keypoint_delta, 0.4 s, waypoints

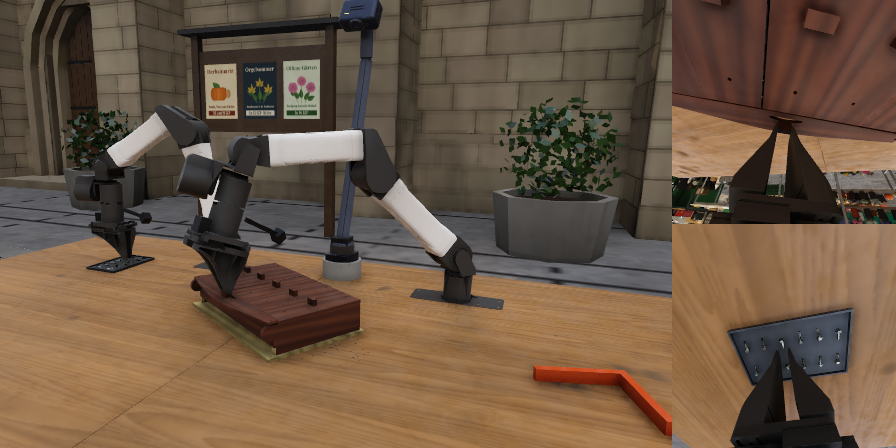R -572 342 1289, -2 100 0, -35 -1 -94, 11. L -197 284 850, -27 94 -21, 60 0 -80, 16. Camera 368, 0 19 98, 100 -1 0

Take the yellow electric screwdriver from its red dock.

R499503500504500504501500496 L500500500497500504503500496
